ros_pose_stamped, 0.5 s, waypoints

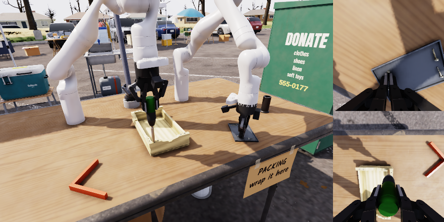R 527 -44 219, -1 1 -100, 0 -100 -1, 33. L 594 336 28, 1 1 -100, -58 81 0, 2. Camera 1073 -218 460, -83 35 -43, 41 91 -4
right_pose: {position: {x: 0.5267, y: -0.0444, z: 0.2186}, orientation: {x: -1.000, y: 0.000, z: 0.007, w: 0.007}}
right_gripper: {position: 0.0329}
left_pose: {position: {x: 0.5944, y: 0.3360, z: 0.0281}, orientation: {x: -0.305, y: 0.952, z: 0.002, w: 0.005}}
left_gripper: {position: 0.0019}

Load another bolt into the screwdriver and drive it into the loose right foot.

right_pose: {position: {x: 0.5245, y: -0.0455, z: 0.2116}, orientation: {x: -1.000, y: 0.000, z: 0.013, w: 0.012}}
right_gripper: {position: 0.0004}
left_pose: {position: {x: 0.5943, y: 0.3359, z: 0.0262}, orientation: {x: -0.312, y: 0.950, z: -0.001, w: 0.004}}
left_gripper: {position: 0.0000}
